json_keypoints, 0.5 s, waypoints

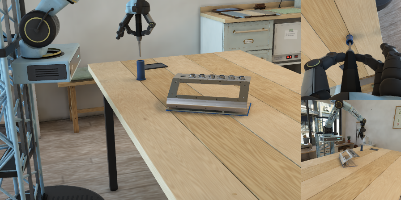R 434 468 225, -2 2 -100, -97 26 2, 21, tips 0 -26 158, 30 94 176, 0 19 160, -30 95 176. Camera 408 -1680 579, 3 95 -31, 100 -4 -3
{"arm": {"points": [435.9, 465.1, 345.2, 453.7, 462.5, 224.7, 413.7, 473.1, 225.7], "thumb": [0.0, -25.6, 157.9], "index": [30.3, 94.4, 176.2], "middle": [0.0, 19.2, 159.8], "ring": [-30.3, 94.9, 176.0]}}

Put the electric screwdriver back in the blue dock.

{"arm": {"points": [441.0, 463.1, 292.8, 447.8, 464.8, 172.3, 422.0, 471.7, 173.9], "thumb": [0.0, -13.3, 152.5], "index": [30.3, 94.8, 176.3], "middle": [0.0, -0.7, 148.0], "ring": [-30.3, 95.4, 175.8]}}
